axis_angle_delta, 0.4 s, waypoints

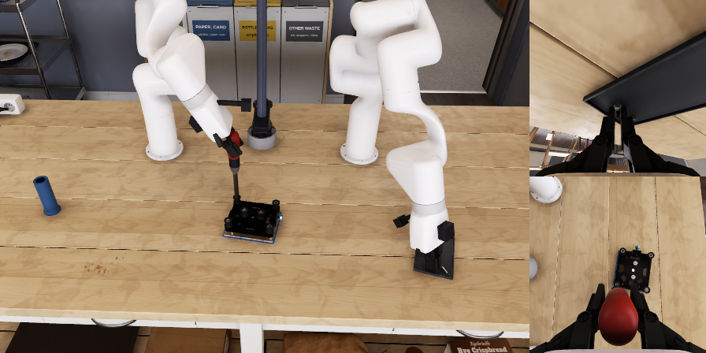R 351 -56 234, 1 51 -86, 100 0 1, 34. L 552 455 32, 26 21 -94, -63 78 0, 8. Camera 1351 71 936, -78 -4 -63, -4 100 -1

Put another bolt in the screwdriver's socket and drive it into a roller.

right position: -0.1 0.0 -0.6; rotation: -0.73 0.68 0.13 0.3; gripper: 0.0
left position: 0.0 0.0 0.0; rotation: -0.20 -0.85 -0.48 0.1; gripper: 0.0
